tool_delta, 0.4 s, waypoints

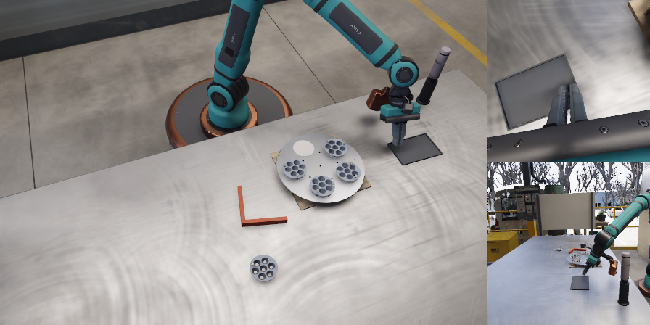R 498 1009 899, 8 88 -47, -99 0 -17, 6. Base. Camera 1046, 0 78 63, 100 0 0

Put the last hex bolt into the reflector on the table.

R587619488489463538494 B500500500
